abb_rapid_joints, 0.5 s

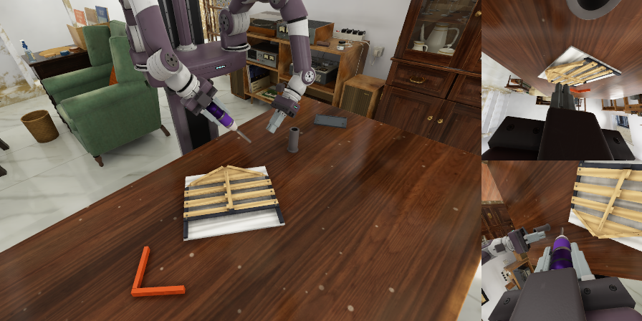R joints 3 25 30 90 55 47 -49, 483 -78 1035, 9 59 -80, 7 -80 -59, 35. L joints 14 42 40 82 71 49 16, 459 125 909, 13 -70 -71, 99 10 8, 2. Torso joints 785. Base. Camera 1147 -329 1423, -71 33 -63, 46 89 -5
T_ROB_R: MoveAbsJ [3.2,24.9,29.6,90.3,55.1,46.8,-49.4], vmax, fine, tool0;
T_ROB_R: g_MoveTo 34.6;
T_ROB_L: MoveAbsJ [13.8,41.8,39.6,81.8,70.7,49.0,15.9], vmax, fine, tool0;
T_ROB_L: g_MoveTo 1.8;
Set_torso [785.3];
Set_base [0.0,0.0,0.0];

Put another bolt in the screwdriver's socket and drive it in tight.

T_ROB_R: MoveAbsJ [-3.4,21.8,31.0,92.5,60.9,48.8,-50.6], vmax, fine, tool0;
T_ROB_R: g_MoveTo 0.0;
T_ROB_L: g_MoveTo 0.0;
